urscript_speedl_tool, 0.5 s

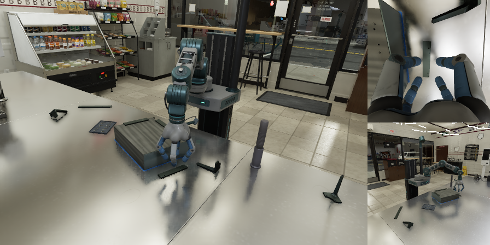R -6 523 814, 0 100 0, -11 0 -99, 56, tips 0 -38 158, 37 0 158, 0 37 157, -38 0 157. Base. Camera 1358, 2 41 91, 100 -5 0

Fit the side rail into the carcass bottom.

speedl(in_tool([-0.010, -0.003, 0.047, 0.00, 0.00, 0.05]), a=5)
rq_move(206)
set_thumb([0.000, 0.022, -0.007])
set_index([-0.034, 0.000, -0.011])
set_middle([0.000, -0.033, -0.011])
set_ring([0.034, 0.000, -0.010])
set_base([0.000, 0.000, 0.000])
